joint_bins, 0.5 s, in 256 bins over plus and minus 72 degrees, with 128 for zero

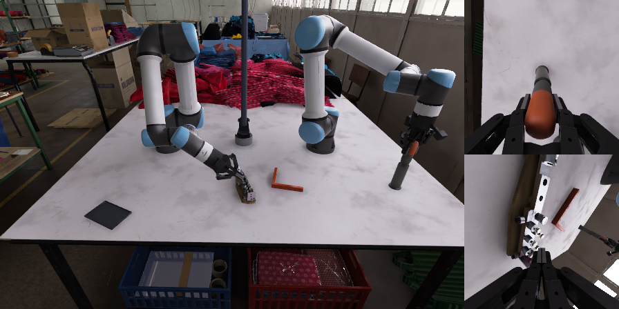R joints 10 18 134 164 40 -10, 446 -29 92, 0 78 -63, -43 57 71, 0. L joints -54 -10 123 113 90 -38, 398 651 188, 0 -1 -100, 26 -97 1, 36. Camera 1267 -17 686, -85 -3 -52, -3 100 -1

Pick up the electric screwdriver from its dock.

138 123 136 154 150 90 0 128 128 128 128 128 128 77
